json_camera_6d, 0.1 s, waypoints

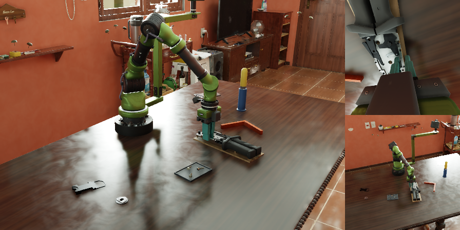R 145 86 1517, -1 94 35, -71 24 -66, 16. Camera 658, 1 -93 -36
{"arm": {"position": [0.145, 0.086, 1.517], "rotation": [0.702, 0.254, -0.665, -0.712, 0.241, -0.659], "gripper": 0.016}}

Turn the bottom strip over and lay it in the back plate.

{"arm": {"position": [0.145, 0.086, 1.517], "rotation": [0.703, 0.251, -0.666, -0.711, 0.240, -0.661], "gripper": 0.011}}
